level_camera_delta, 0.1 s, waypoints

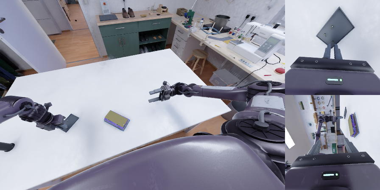R 54 490 343, -95 -1 -33, -1 100 0, 78. L -511 617 196, 0 100 1, 97 0 25, 11. Base. Camera 659, 0 81 59, 100 0 0

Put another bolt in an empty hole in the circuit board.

R501500499499500500500 L499503500500500500500 B500500500
